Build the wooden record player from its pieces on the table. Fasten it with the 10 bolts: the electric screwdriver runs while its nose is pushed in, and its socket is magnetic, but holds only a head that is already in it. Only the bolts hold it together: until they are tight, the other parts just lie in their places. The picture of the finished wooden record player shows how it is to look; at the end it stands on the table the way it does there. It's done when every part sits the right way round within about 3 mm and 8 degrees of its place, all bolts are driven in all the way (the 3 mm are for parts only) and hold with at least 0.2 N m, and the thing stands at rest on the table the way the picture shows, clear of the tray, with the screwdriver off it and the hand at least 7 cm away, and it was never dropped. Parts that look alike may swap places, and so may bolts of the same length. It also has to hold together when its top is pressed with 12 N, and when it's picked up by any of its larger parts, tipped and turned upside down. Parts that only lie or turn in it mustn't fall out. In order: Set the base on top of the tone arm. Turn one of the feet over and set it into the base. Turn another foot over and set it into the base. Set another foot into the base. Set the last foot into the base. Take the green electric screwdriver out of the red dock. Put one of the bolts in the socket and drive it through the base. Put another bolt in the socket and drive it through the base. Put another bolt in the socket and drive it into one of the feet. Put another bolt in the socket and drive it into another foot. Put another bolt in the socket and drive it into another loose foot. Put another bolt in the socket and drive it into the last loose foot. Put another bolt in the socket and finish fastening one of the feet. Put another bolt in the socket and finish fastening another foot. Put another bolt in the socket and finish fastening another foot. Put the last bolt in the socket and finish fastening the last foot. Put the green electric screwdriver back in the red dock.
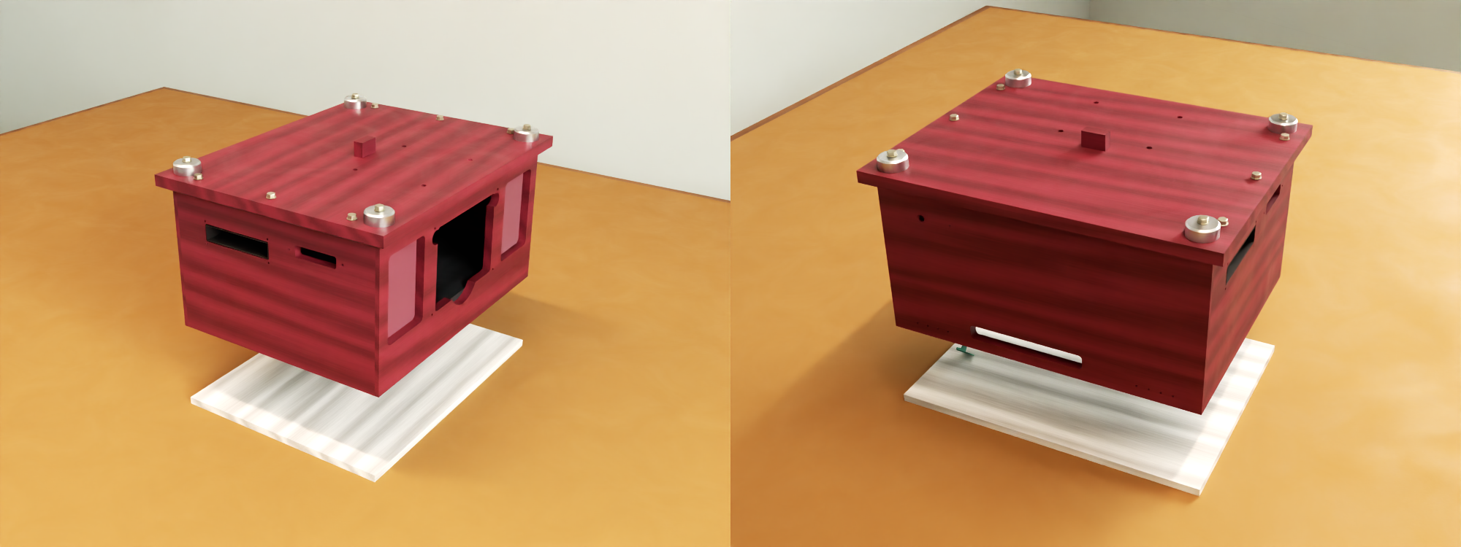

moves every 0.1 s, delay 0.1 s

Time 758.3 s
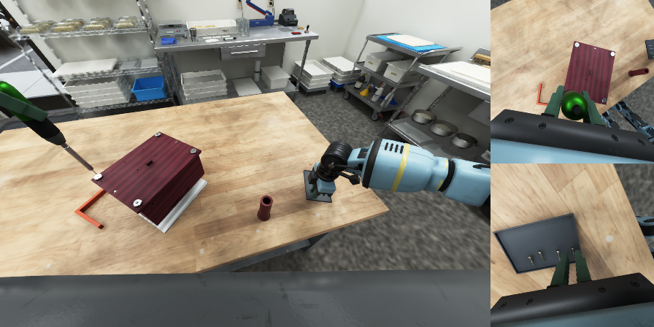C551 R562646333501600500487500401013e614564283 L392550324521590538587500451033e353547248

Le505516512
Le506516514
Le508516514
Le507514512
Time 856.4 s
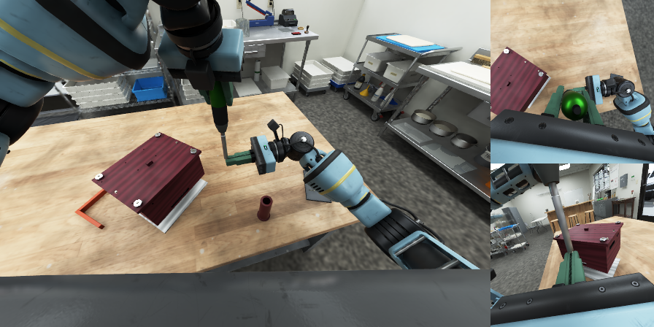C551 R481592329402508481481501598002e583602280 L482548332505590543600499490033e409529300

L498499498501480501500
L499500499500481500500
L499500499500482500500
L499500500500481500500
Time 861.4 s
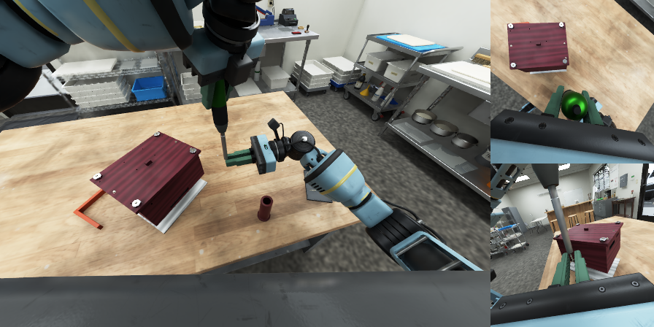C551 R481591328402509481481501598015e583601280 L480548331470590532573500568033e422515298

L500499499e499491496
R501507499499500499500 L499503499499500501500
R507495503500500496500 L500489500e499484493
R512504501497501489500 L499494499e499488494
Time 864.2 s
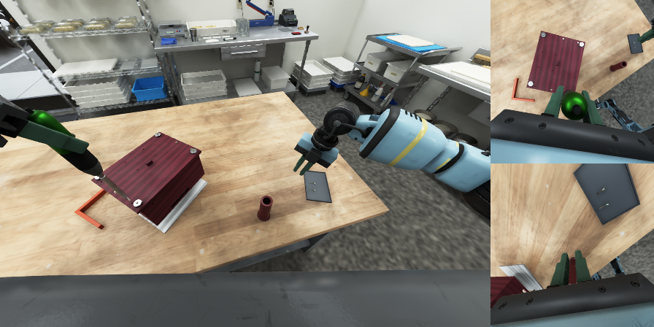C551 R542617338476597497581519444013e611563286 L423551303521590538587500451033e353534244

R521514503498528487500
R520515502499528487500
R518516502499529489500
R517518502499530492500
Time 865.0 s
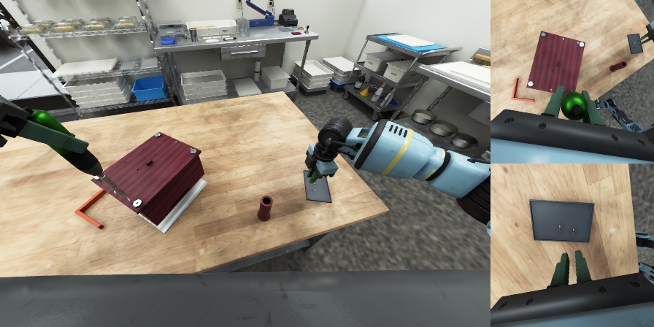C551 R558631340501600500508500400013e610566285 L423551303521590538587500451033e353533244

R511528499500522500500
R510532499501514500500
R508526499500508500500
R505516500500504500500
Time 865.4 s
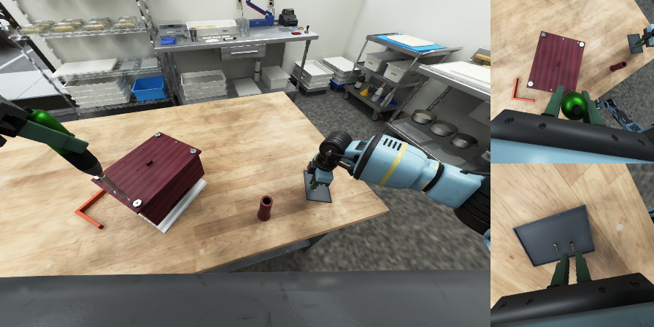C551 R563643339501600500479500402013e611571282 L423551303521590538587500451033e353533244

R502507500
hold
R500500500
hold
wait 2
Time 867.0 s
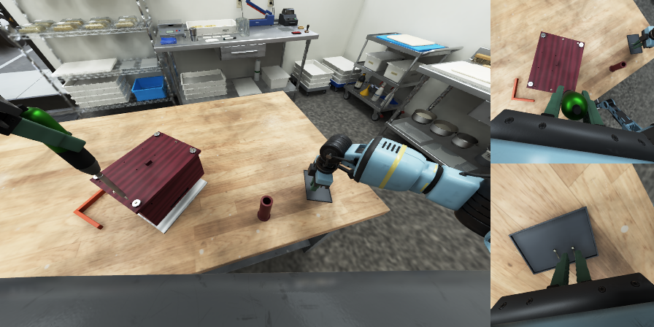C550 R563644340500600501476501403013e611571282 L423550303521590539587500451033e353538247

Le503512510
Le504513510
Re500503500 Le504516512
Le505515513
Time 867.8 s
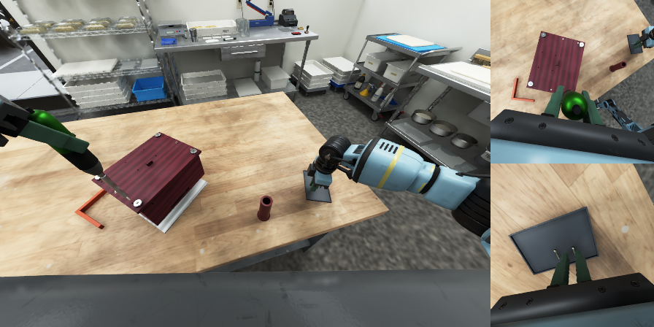C551 R563647340501600500476500403013e611572282 L423551304521590538587500451033e358552259

hold
L500497499
hold
hold
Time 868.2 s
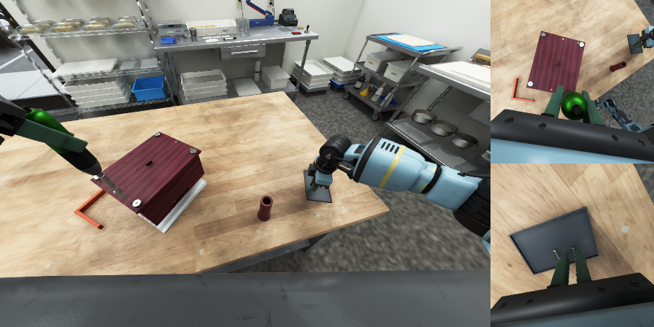C550 R563646339501600500476500403013e611572282 L423550303521590538587500451033e359553261

hold
hold
hold
hold
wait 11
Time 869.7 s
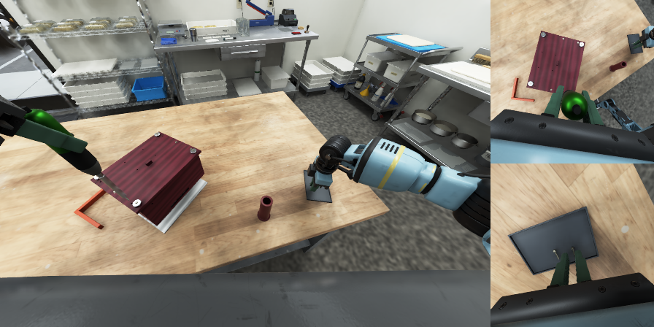C551 R563646339501600500476500403013e611572282 L423550303521590538587500451033e359553260

hold
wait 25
L500500500
L500502499
L500504498
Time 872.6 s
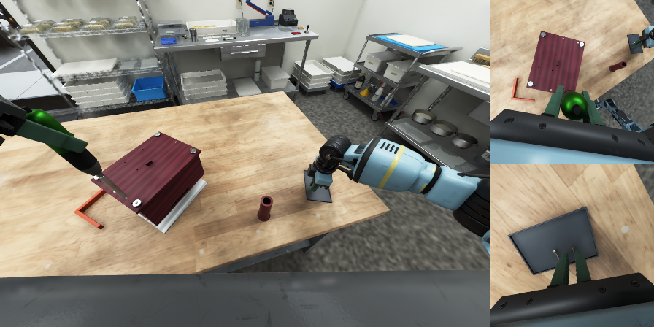C551 R563646339501600500476500403013e611572282 L423551303521590538587500451033e359554260

L500505498
L500505498
L500503499
L500502499
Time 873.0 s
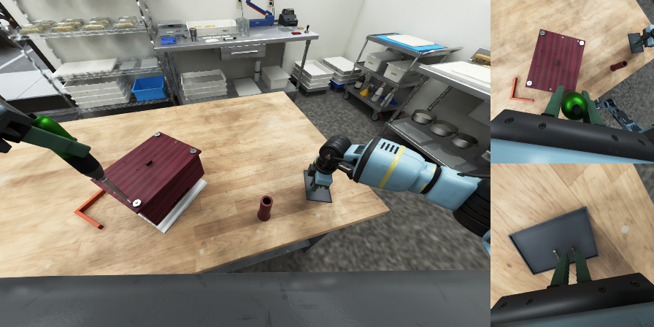C551 R563646339501600500476500403013e611572282 L423553302521590538587500451033e358554258

L501501499
L502501500
L502500501
L501500502
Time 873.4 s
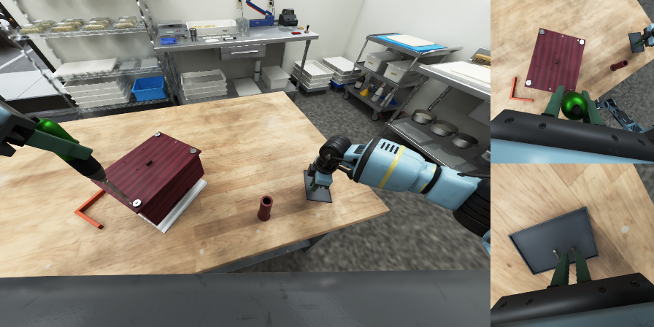C550 R563646339501600500476500403013e611572282 L424554302521590538587500451033e358555258

L499500503
L498500502
L498500500
L498498499
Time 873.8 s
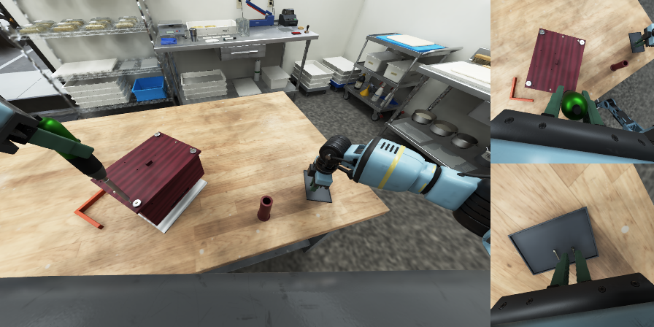C551 R563646339501600500476500403013e611572282 L423554303521590538587500451033e358555259

L499498498
L500500498
L501500498
hold
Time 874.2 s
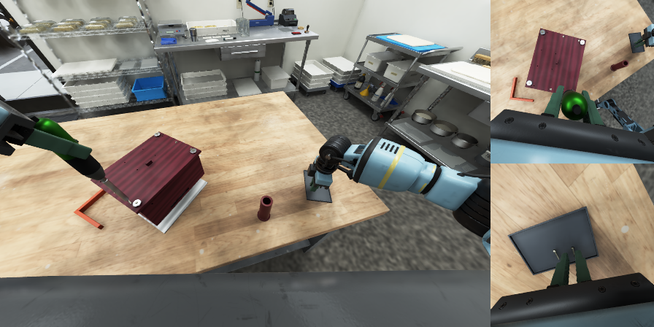C551 R563646339501600500476500403013e611572282 L423554303521590538587500451033e358555258

L502500500
hold
L501500501
hold
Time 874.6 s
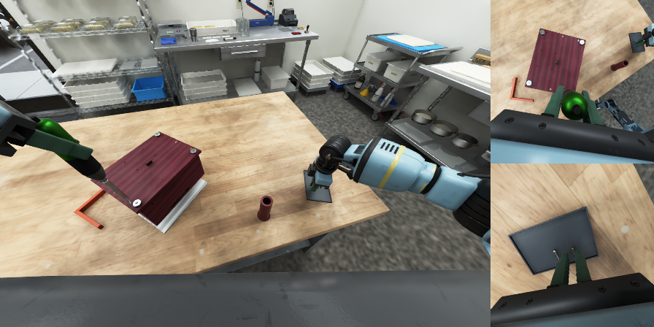C550 R563646339501600500476500403013e611572282 L424554302521590538587501451033e358555258

L500499501
L499499501
hold
L499500499
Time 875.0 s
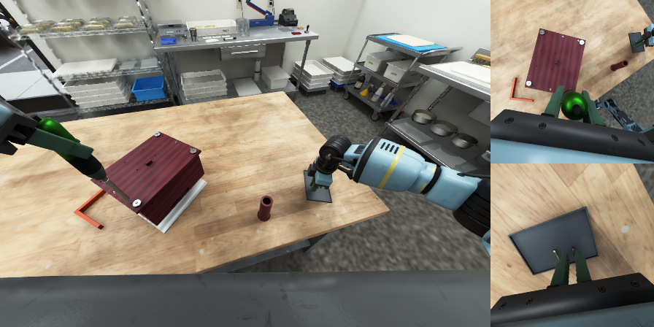C551 R563646339501600500476500403013e611572282 L423554303521590538587500451033e358555258

hold
L500501499
L500501499
L500501499
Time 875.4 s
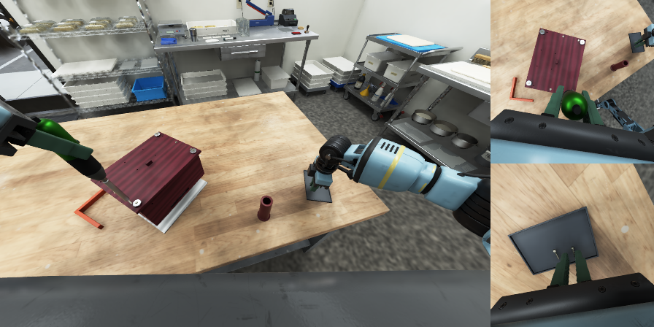C551 R563646339501600500476500403013e611572282 L423554303521590538587500451033e358555258

L500501500
L500502500
L500502500
L500501500
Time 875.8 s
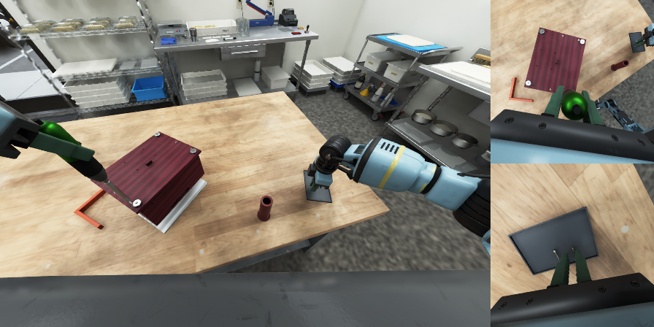C551 R563646339501600500476500403013e611572282 L423555303521590538587500451033e358555257

L500501500
L500501500
hold
L500500500
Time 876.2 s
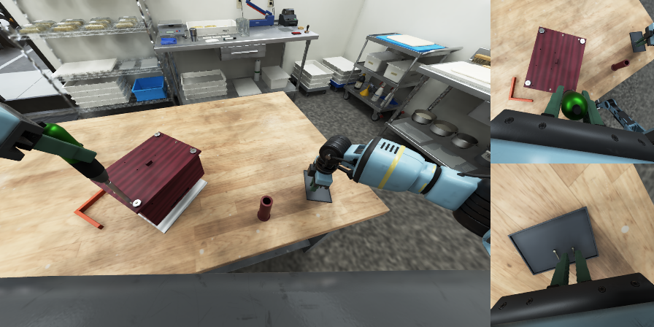C551 R563646339501600500476500403013e611572282 L423556303521590538587500451033e357556256

L500501500
L500501500
L500501499
hold
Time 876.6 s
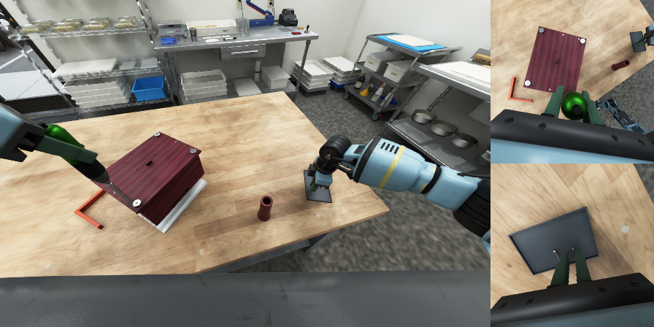C551 R563646339501600500476500403013e611572282 L423557303521590538587500451033e357556256

hold
L500499500
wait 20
L500501500
L500504500
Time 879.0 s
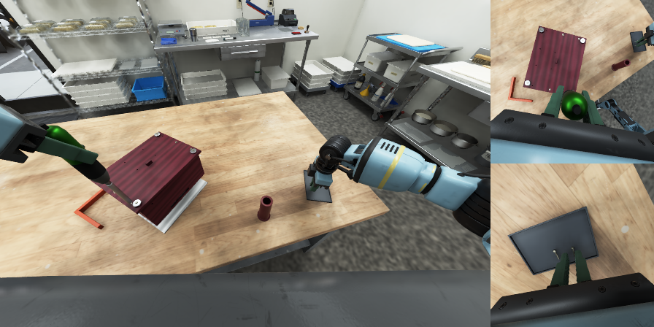C551 R563646339501600500476500403013e611572282 L423557303521590538587500451033e357556256

L500506500
hold
hold
L500504500
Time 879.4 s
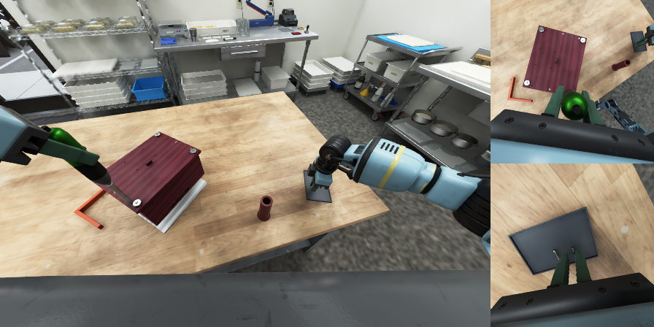C550 R563646339501600500476500403013e611572282 L423558303521590538587500451033e357556255

hold
L500504500
hold
L500505501
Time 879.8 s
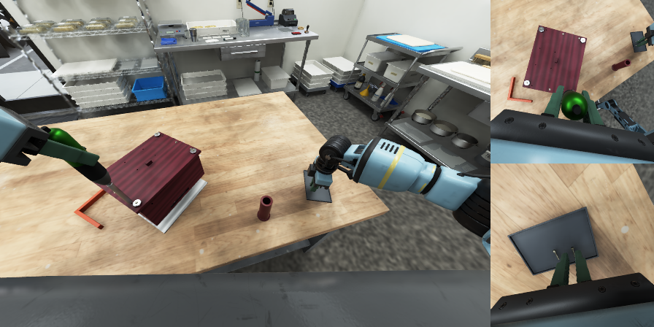C550 R563646339501600500476500403013e611572282 L423558303521590539587500451033e356556255

hold
hold
hold
L500505500
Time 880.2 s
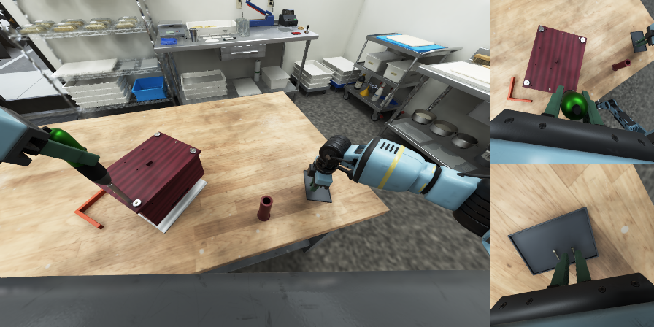C550 R563646339501600500476500403013e611572282 L423559303521590539587500451033e356556254

hold
hold
hold
hold
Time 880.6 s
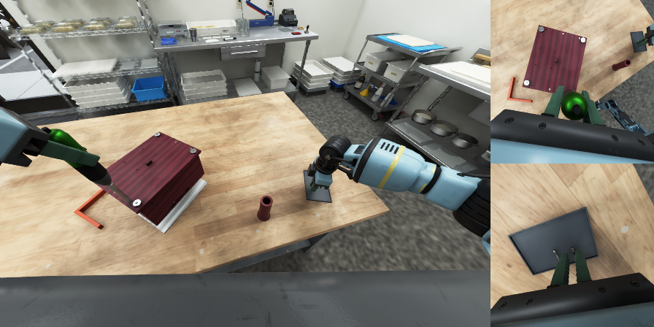C550 R563646339501600500476500403013e611572282 L423559303521590539587500451033e356556254

hold
hold
hold
hold
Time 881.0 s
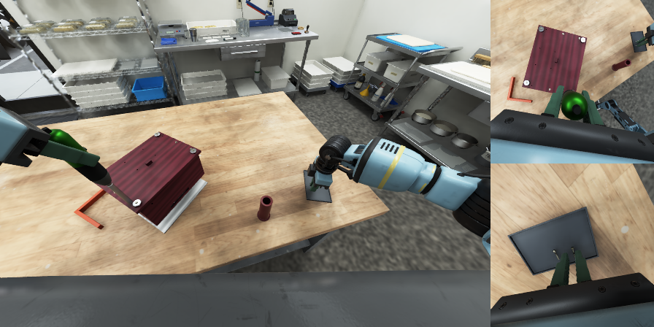C550 R563646339501600500476500403013e611572282 L423559303521590539587500451033e356556254

R499501500
R499503500
R498505499500499500500
R497506499
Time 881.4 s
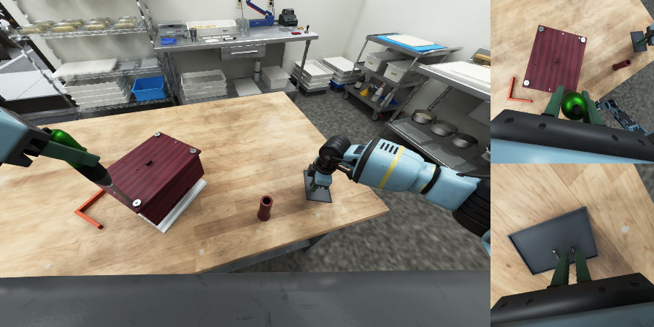C550 R563646339501600500476500403013e611572282 L423559303521590539587500451033e356556254

R498506499
R500506499
R500506499
R500506500
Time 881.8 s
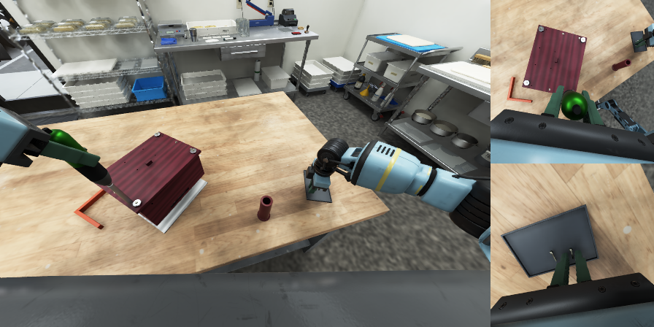C550 R563649339501600500477500403013e610574282 L423559303521590539587500451033e356556254

R500500500
hold
hold
hold
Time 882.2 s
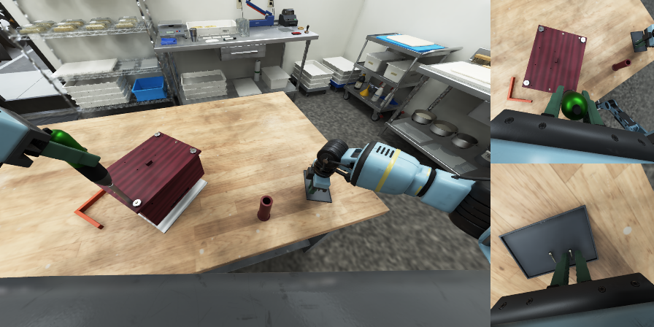C550 R563649339501600500477500403013e610574282 L423559303521590539587500451033e356556254

hold
hold
hold
hold
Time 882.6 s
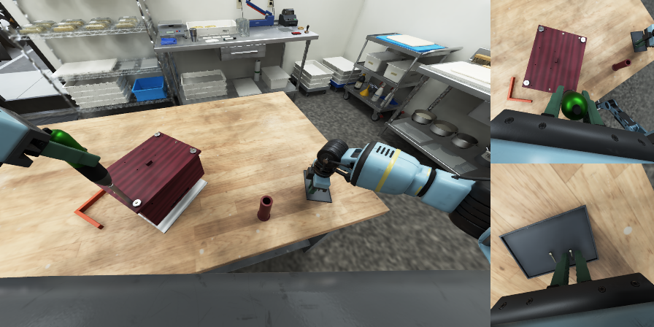C550 R563649339501600500477500403013e610574282 L423559303521590539587500451033e356556254

L500504500
R500500501500500500494
hold
hold
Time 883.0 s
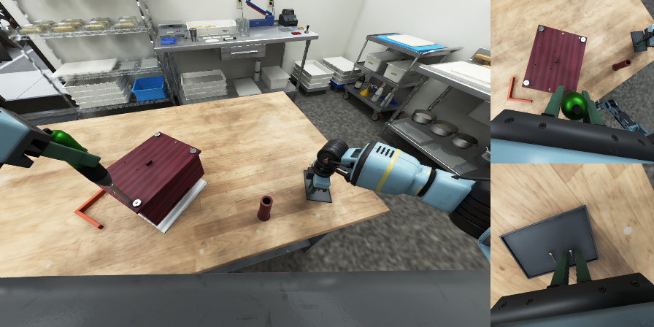C550 R563649339501600500477500403008e610574282 L423559303521590539587500451033e356556254

L500504501
R500500500
R501500499
R503500499
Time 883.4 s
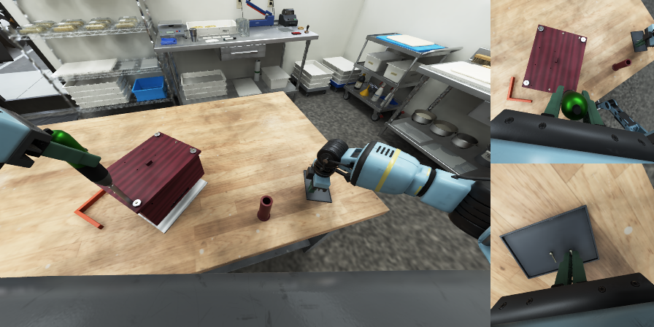C550 R563649339501600500477500403004e610574282 L423559303521590539587500451033e356556254

R503500499
R502500500 L500504500
hold
R500501500
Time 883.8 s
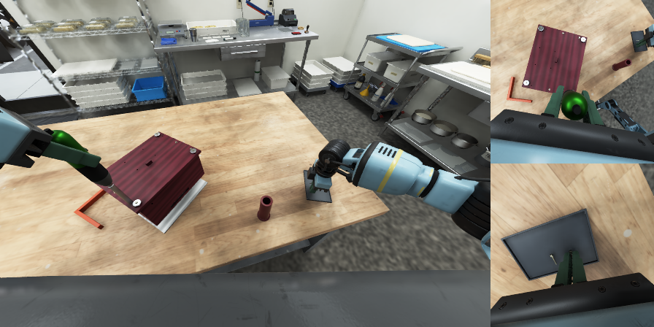C550 R564649338501600500477500403004e611574281 L423559303521590539587500451033e356557254

hold
hold
R500501500500500500495
L500504500
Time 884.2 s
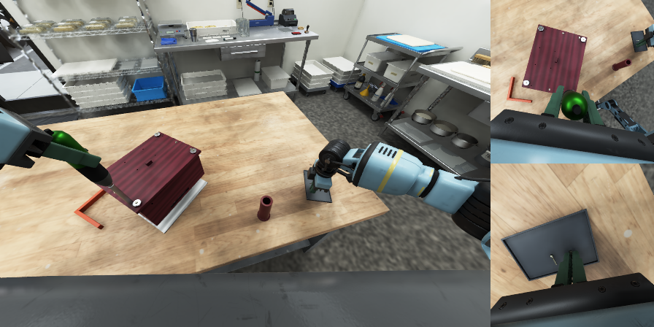C550 R564649338501600500477500403004e611574281 L423559303521590539587500451033e356557254

hold
hold
L500504501
hold
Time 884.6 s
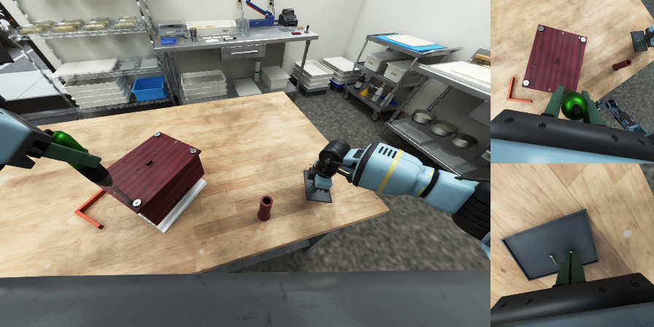C550 R564649338500600500477500403002e611574281 L423560303521590539587500451033e356557254

hold
hold
hold
L500504500
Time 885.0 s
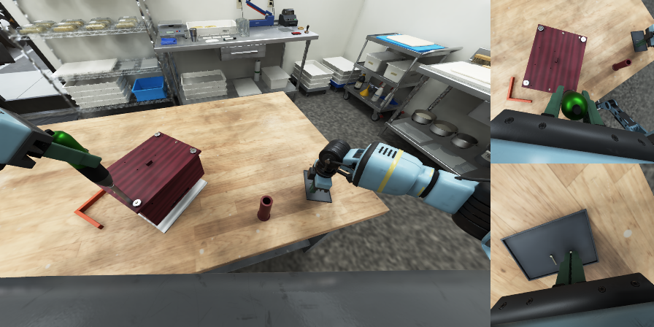C550 R564649338500600500477500403002e611574281 L423560303521590539587500451033e356557254

hold
hold
hold
hold
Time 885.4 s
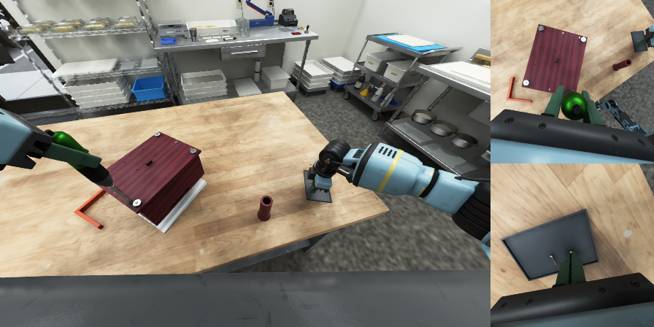C550 R564649338500600500477500403002e611574281 L423560303521590539587500452033e356557253

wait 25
R499496500500499500500 L500500501
R498489500 L500496501e500495501
R494477500500498501500 L500493500
R491467500499497501500 L501490500e500491503
